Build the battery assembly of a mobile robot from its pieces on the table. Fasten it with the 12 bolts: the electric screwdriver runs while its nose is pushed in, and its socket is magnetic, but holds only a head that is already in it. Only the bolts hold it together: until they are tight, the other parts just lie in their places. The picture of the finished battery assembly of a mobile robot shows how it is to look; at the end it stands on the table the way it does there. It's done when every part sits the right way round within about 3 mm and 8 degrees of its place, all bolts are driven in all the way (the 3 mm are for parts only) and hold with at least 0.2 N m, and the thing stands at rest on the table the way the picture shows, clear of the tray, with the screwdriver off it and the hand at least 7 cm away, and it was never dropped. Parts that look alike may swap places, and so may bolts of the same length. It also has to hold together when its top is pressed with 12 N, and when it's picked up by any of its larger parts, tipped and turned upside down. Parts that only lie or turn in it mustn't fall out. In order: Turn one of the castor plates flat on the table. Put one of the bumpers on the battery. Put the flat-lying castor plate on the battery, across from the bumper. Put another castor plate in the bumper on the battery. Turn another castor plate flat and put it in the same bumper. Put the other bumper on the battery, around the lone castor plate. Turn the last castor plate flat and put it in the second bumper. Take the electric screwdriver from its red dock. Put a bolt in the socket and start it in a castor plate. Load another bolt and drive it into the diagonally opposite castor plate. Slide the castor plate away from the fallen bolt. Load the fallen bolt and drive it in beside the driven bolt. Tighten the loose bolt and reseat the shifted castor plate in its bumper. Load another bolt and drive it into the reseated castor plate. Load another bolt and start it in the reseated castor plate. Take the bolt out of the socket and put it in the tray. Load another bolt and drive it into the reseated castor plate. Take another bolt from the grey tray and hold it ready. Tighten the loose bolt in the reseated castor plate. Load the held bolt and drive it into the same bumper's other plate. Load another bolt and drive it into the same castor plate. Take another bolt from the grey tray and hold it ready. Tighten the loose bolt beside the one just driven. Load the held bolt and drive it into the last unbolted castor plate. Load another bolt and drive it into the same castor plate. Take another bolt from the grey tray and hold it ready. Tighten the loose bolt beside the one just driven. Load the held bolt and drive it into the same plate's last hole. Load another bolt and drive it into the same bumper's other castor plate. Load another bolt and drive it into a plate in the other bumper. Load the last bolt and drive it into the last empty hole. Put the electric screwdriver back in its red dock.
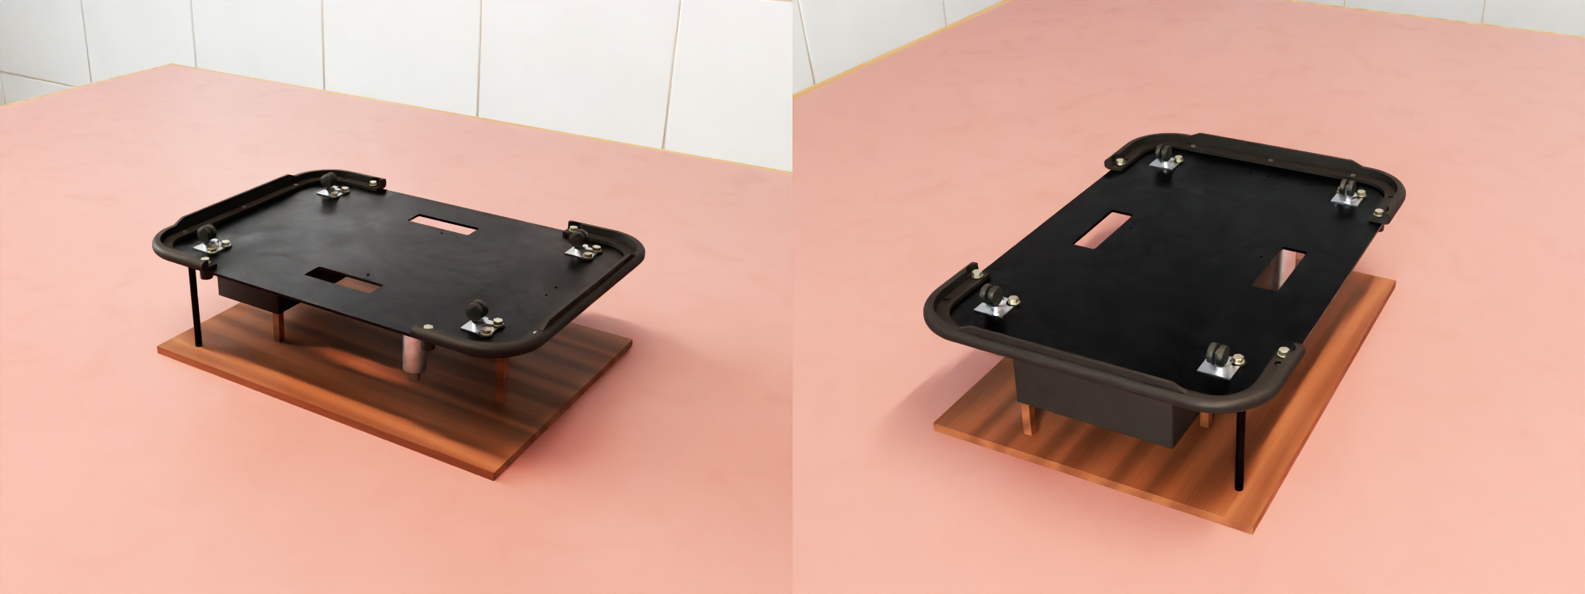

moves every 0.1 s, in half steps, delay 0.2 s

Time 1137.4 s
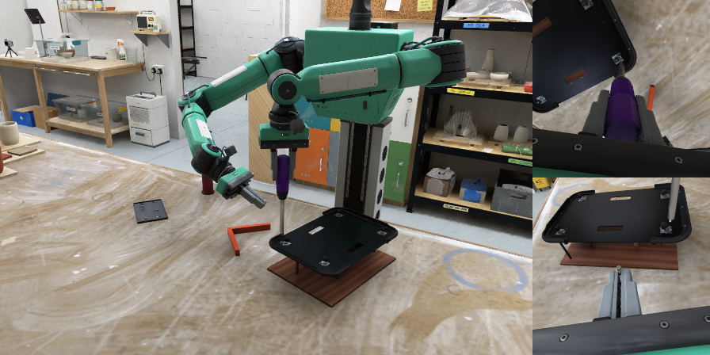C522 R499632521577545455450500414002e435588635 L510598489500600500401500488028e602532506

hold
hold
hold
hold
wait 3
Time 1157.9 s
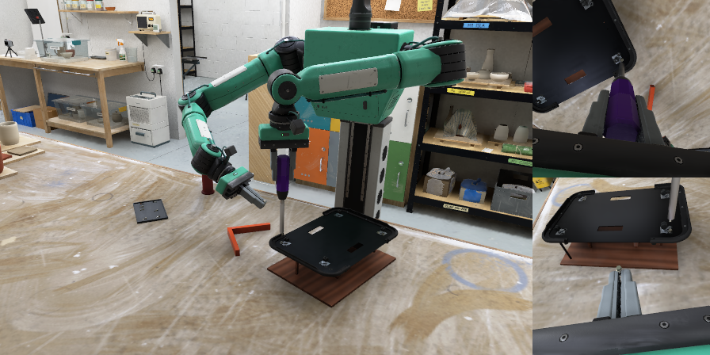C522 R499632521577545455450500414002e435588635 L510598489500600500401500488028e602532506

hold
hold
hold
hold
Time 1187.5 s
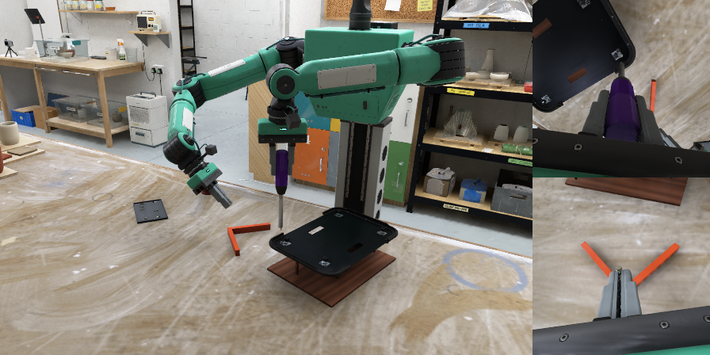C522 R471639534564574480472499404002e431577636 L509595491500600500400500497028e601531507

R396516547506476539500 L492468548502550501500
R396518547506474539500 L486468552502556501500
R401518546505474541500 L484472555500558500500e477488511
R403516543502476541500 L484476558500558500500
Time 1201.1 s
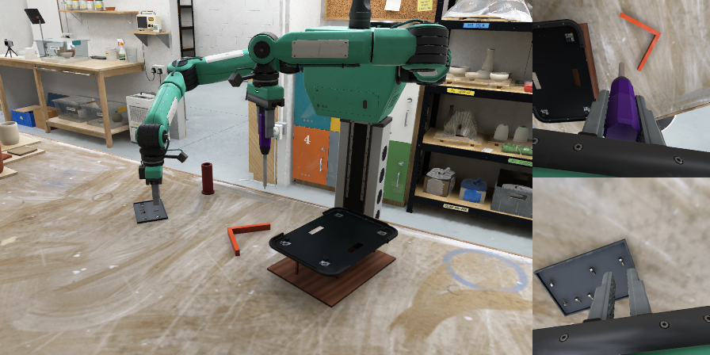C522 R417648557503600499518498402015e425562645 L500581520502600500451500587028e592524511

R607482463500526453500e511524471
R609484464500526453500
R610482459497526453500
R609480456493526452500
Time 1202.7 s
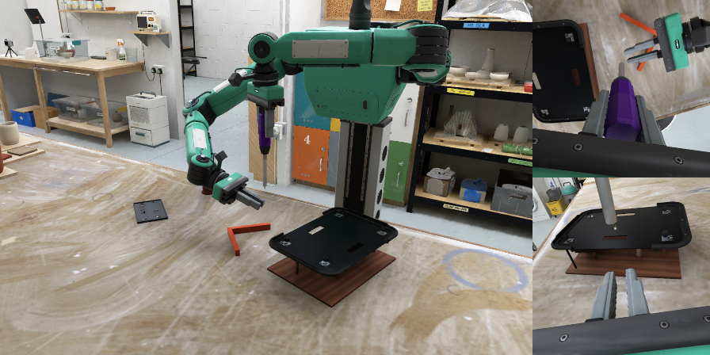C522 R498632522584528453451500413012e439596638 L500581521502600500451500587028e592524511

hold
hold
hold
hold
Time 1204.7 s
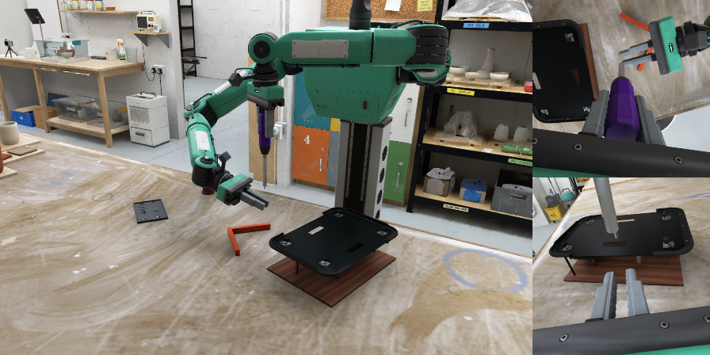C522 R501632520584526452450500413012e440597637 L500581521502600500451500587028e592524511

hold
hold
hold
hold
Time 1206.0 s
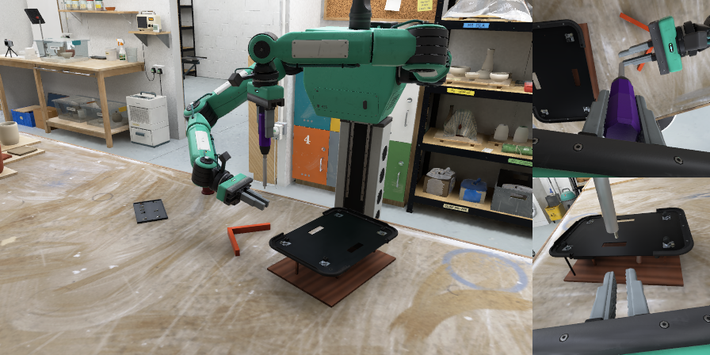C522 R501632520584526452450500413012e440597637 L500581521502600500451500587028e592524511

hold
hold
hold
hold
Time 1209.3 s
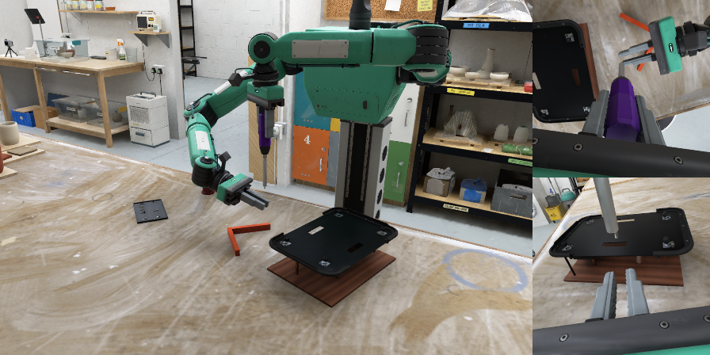C522 R501632520584526452450500413012e440597637 L500581521502600500451500587028e592524511

hold
hold
hold
hold
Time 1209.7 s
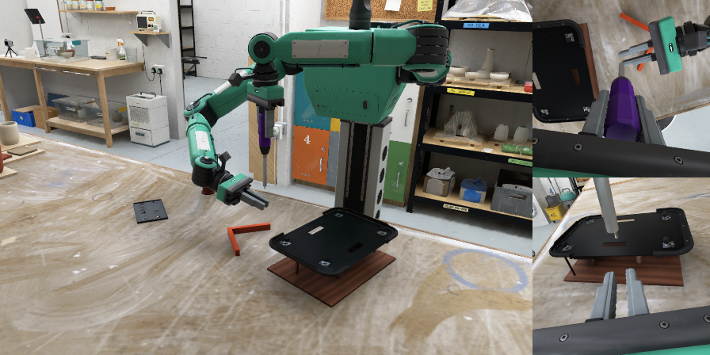C522 R501632520584526452450500413012e440597637 L500581521502600500451500587028e592524511

hold
hold
hold
hold
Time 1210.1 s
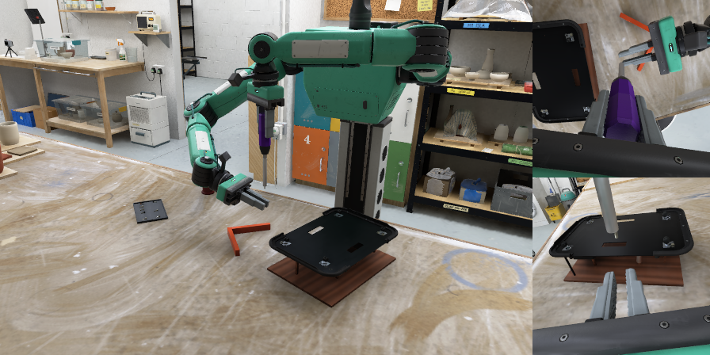C522 R501632520584526452450500413012e440597637 L500581521502600500451500587028e592524511

hold
hold
hold
hold
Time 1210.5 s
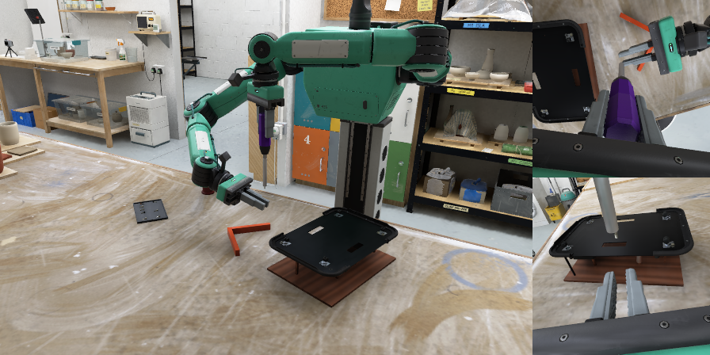C522 R501632520584526452450500413012e440597637 L500581521502600500451500587028e592524511

hold
hold
hold
hold
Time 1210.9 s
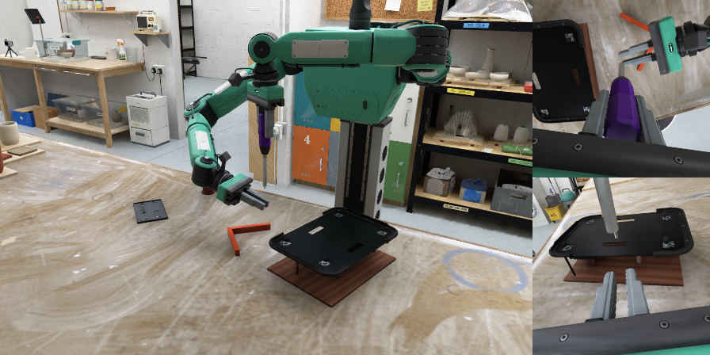C522 R501632520584526452450500413012e440597637 L500581521502600500451500587028e592524511

hold
hold
hold
hold
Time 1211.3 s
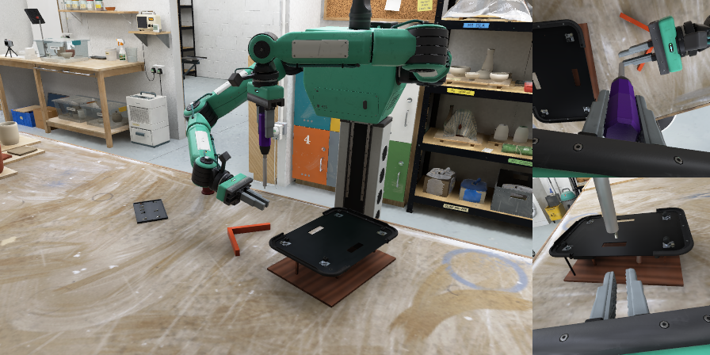C522 R501632520584526452450500413012e440597637 L500581521502600500451500587028e592524511

hold
hold
hold
hold
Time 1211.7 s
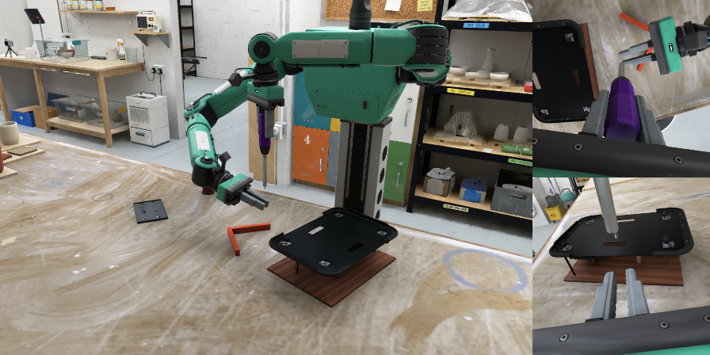C522 R501632520584526452450500413012e440597637 L500581521502600500451500587028e592524511

hold
hold
hold
hold
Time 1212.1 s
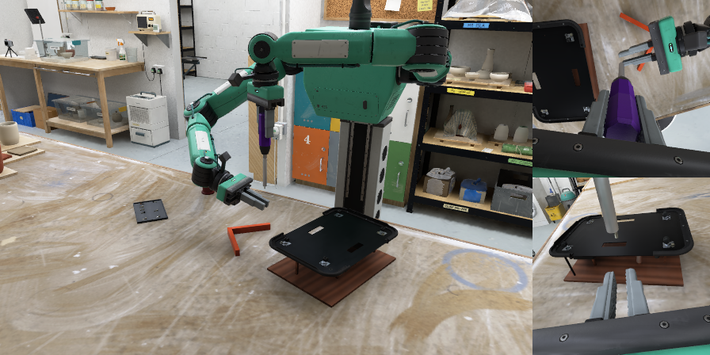C522 R501632520584526452450500413012e440597637 L500581521502600500451500587028e592524511

hold
hold
hold
hold
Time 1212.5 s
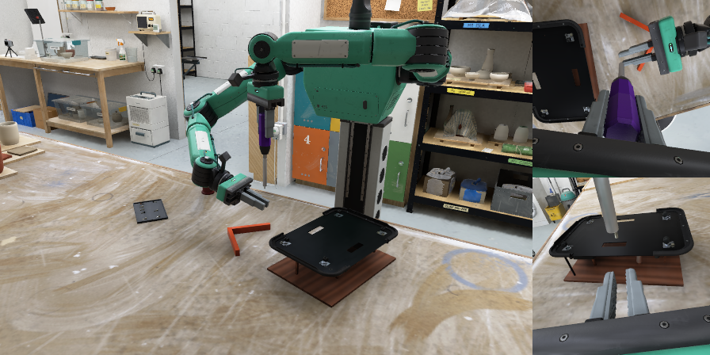C522 R501632520584526452450500413012e440597637 L500581521502600500451500587028e592524511

hold
hold
hold
hold
hold
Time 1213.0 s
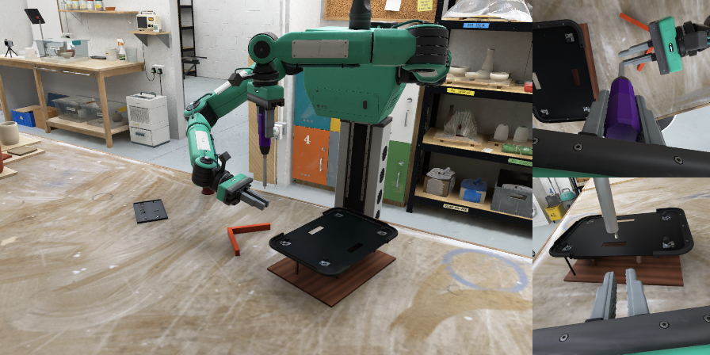C522 R501632520584526452450500413012e440597637 L500581521502600500451500587028e592524511

hold
hold
hold
hold
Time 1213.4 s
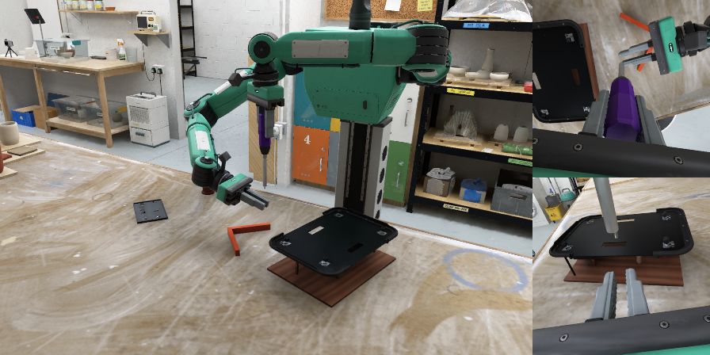C522 R501632520584526452450500413012e440597637 L500581521502600500451500587028e592524511

hold
hold
hold
hold
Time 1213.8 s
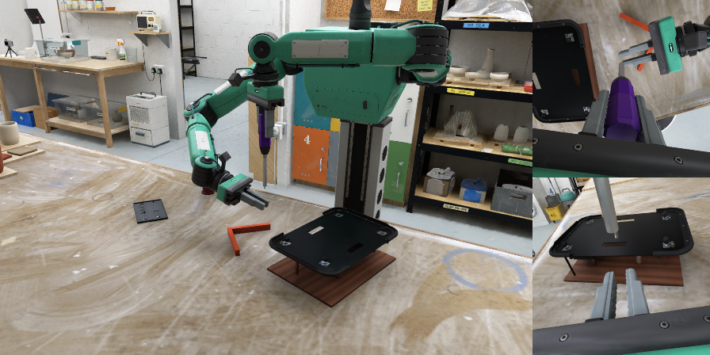C522 R501632520584526452450500413012e440597637 L500581521502600500451500587028e592524511

hold
hold
hold
hold
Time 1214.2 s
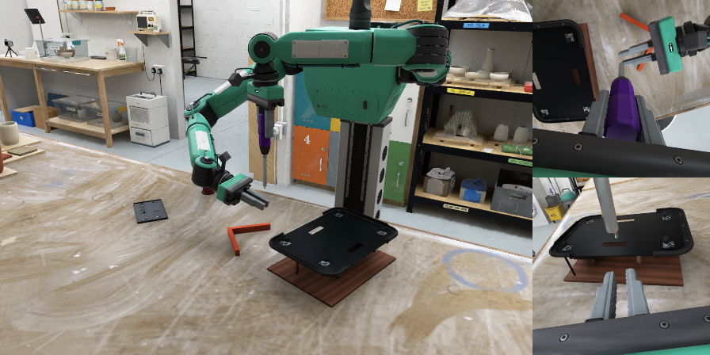C522 R501632520584526452450500413012e440597637 L500581521502600500451500587028e592524511

hold
hold
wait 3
L503498502
L503500502
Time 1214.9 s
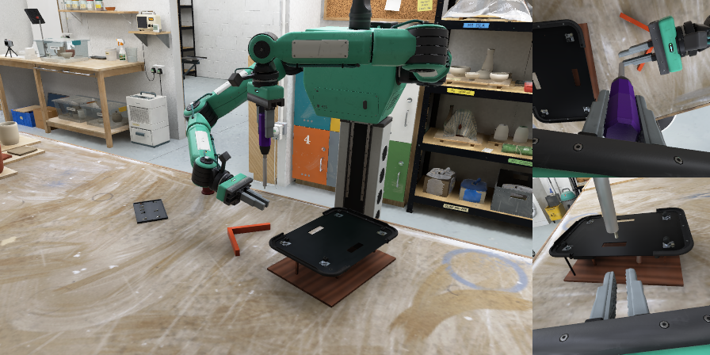C522 R501632520584526452450500413012e440597637 L500581521502600500451500587028e592524511

L505506504
L506514505
L506520505
L505524504
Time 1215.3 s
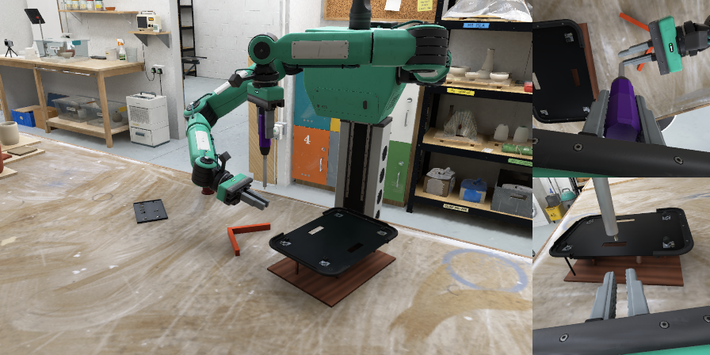C522 R501632520584526452450500413012e440597637 L500582521502600500451501587028e592524511

L505522504
L503520502
L503516502
L503514502
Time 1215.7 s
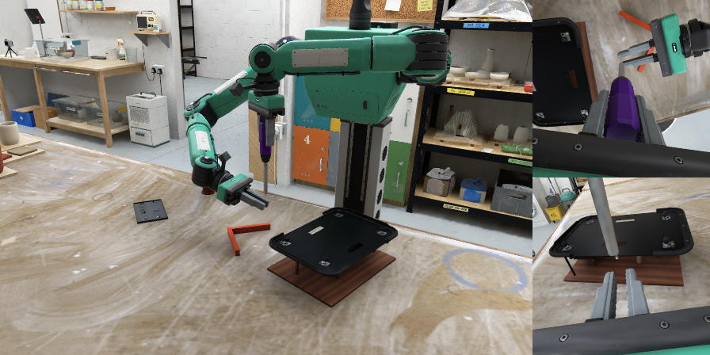C522 R501632520584526452450500413012e440597637 L500587522502600500451500587028e592527510

L503510502
L502508501
L502506501
hold
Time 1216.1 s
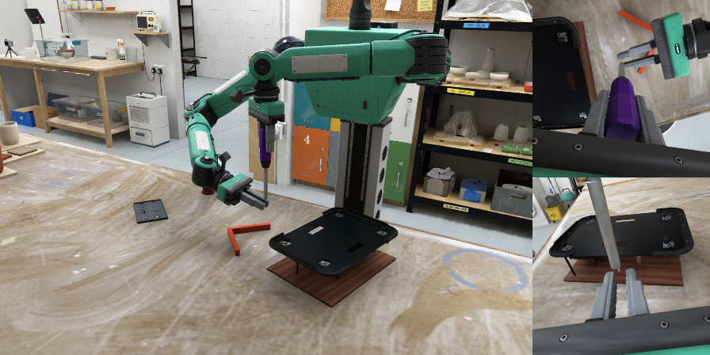C522 R501632520584526452450500413012e440597637 L500591522502600500451500587028e592529510

L504498501
hold
hold
L503496502
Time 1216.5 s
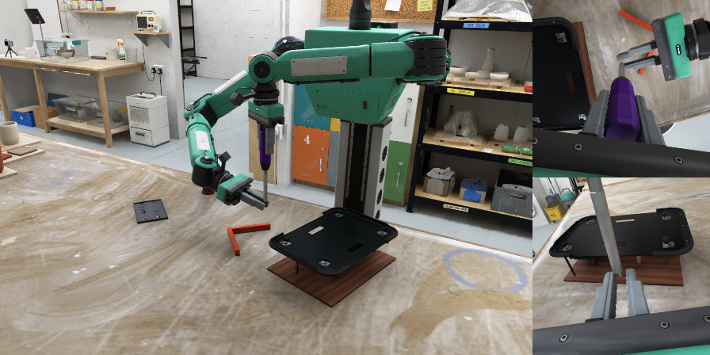C522 R501632520584526452450500413012e440597637 L500592522502600500451501587028e592530510

hold
hold
hold
hold
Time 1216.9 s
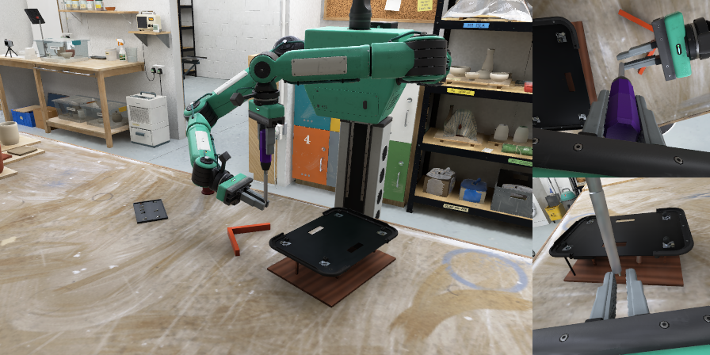C522 R501632520584526452450500413012e440597637 L501593522502600500451500587028e592530510

hold
hold
hold
hold
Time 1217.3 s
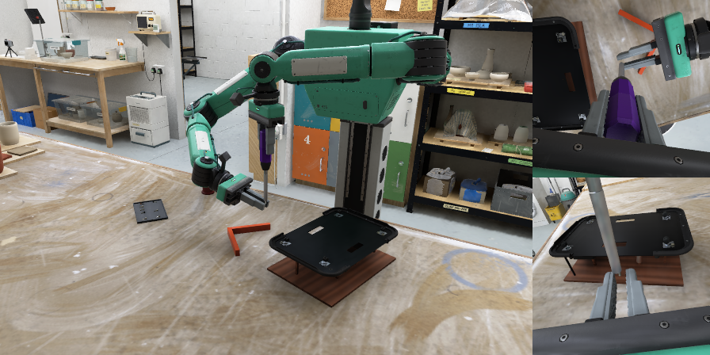C522 R501632520584526452450500413012e440597637 L501592522502600500451500587028e592530510

hold
hold
hold
hold
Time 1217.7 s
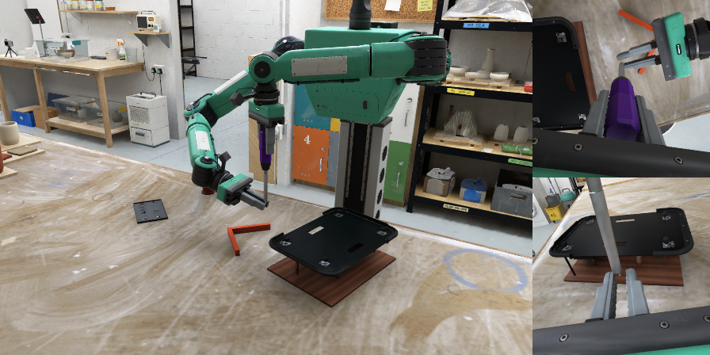C522 R501632520584526452450500413012e440597637 L500592522502600500451500587028e592530510

hold
hold
hold
hold
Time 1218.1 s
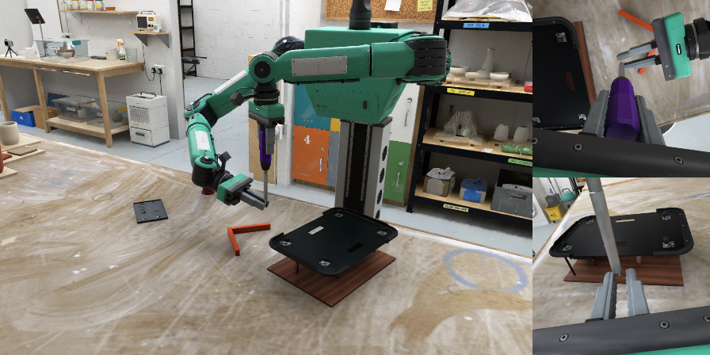C522 R501632520584526452450500413012e440597637 L500592522502600500451500587028e592530510

hold
hold
hold
hold
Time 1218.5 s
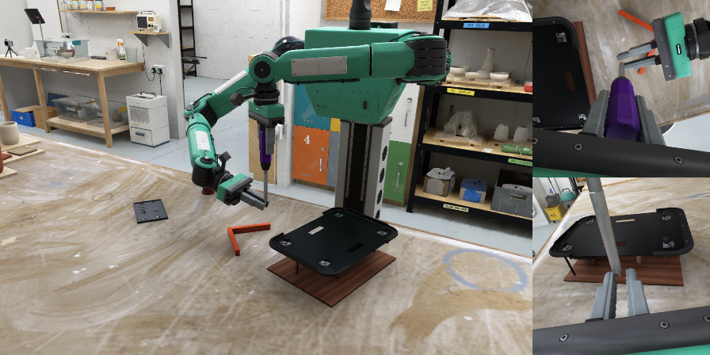C522 R501632520584526452450500413012e440597637 L500592522502600500451500587028e592530510

hold
hold
hold
hold
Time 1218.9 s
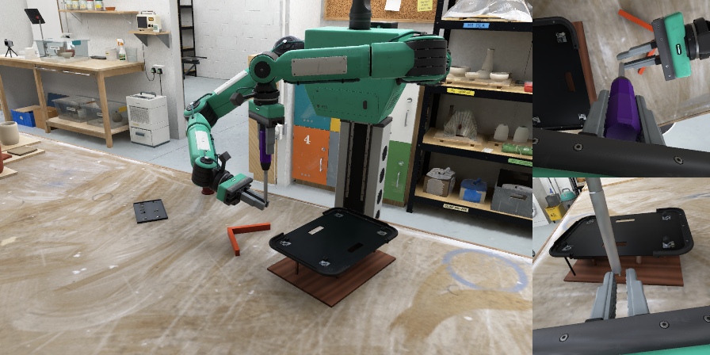C522 R501632520584526452450500413012e440597637 L500592522502600500451500587028e592530510

hold
hold
hold
hold
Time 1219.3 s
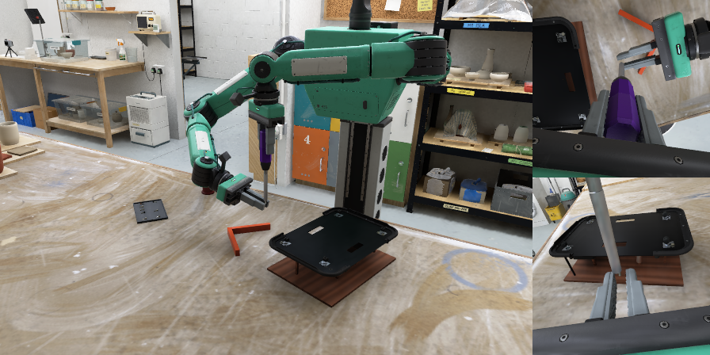C522 R501632520584526452450500413012e440597637 L500592522502600500451500587028e592530510

hold
hold
hold
hold
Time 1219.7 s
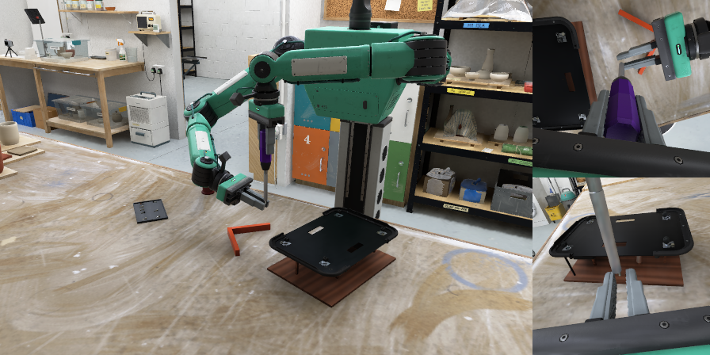C522 R501632520584526452450500413012e440597637 L500592522502600500451500587028e592530510

hold
hold
hold
hold
hold
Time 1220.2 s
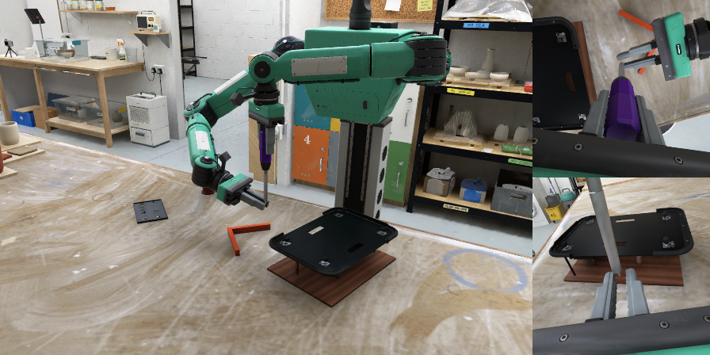C522 R501632520584526452450500413012e440597637 L500592522502600500451500587028e592530510

hold
hold
hold
hold
hold
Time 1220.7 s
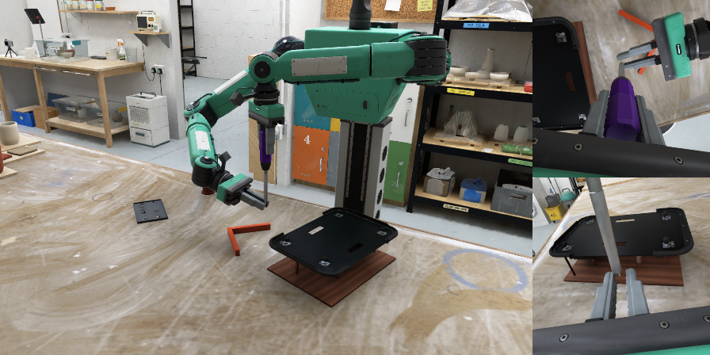C522 R501632520584526452450500413012e440597637 L500592522502600500451500587028e592530510

hold
hold
hold
hold
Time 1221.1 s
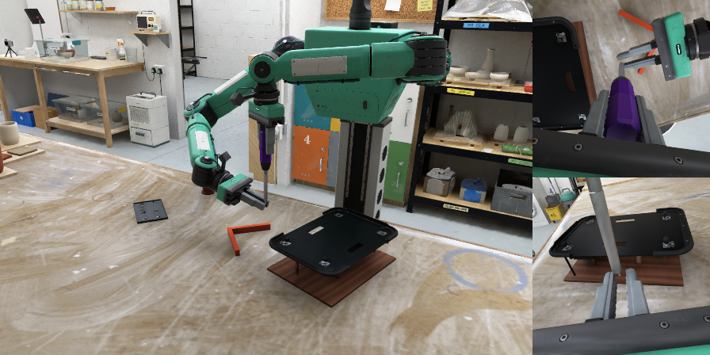C522 R501632520584526452450500413012e440597637 L500592522502600500451500587028e592530510

hold
hold
hold
hold
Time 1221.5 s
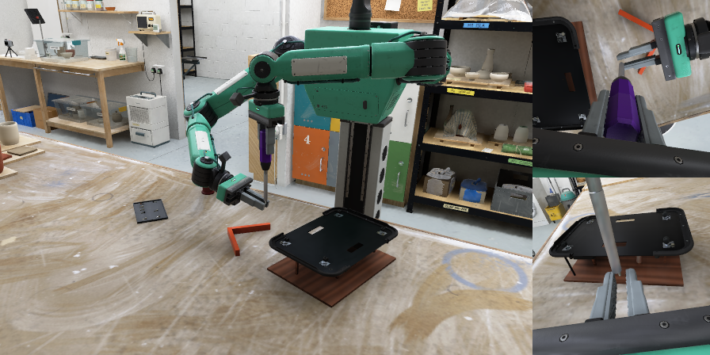C522 R501632520584526452450500413012e440597637 L500592522502600500451500587028e592530510

hold
hold
hold
hold
hold
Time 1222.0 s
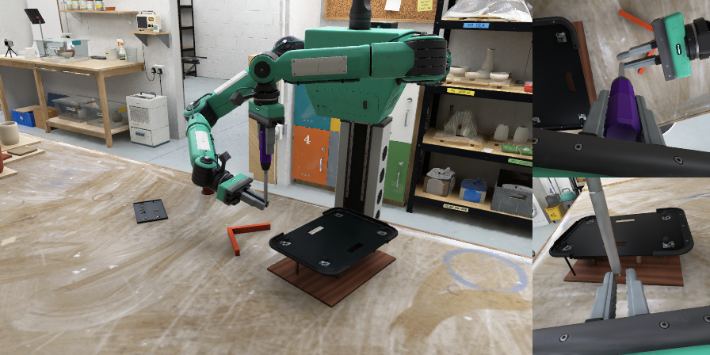C522 R501632520584526452450500413012e440597637 L500592522502600500451500587028e592530510

hold
hold
hold
hold
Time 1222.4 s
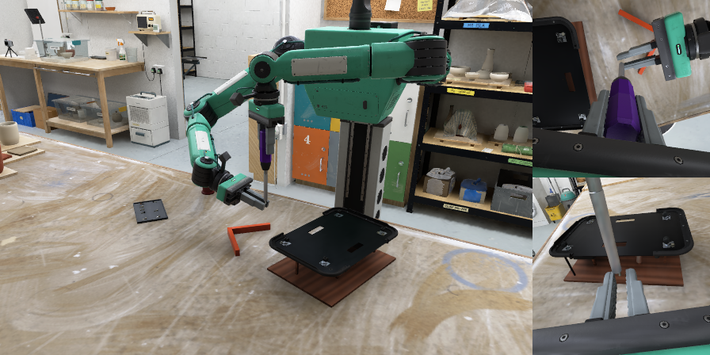C522 R501632520584526452450500413012e440597637 L500592522502600500451500587028e592530510

hold
hold
hold
hold
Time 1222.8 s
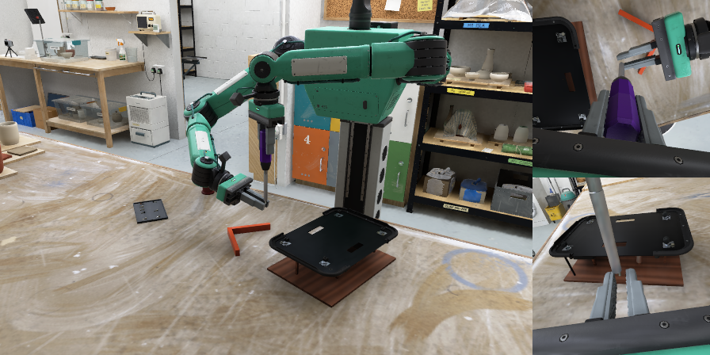C522 R501632520584526452450500413012e440597637 L500592522502600500451500587028e592530510

hold
hold
hold
hold
